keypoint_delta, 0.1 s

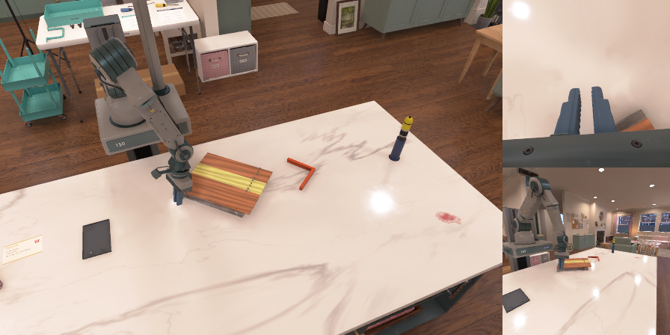R -287 976 813, -17 97 -20, -62 5 78, 12. Base. Camera 1047, -1 70 71, 100 1 0

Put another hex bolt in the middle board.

R459506494467490486470489488 B500500500
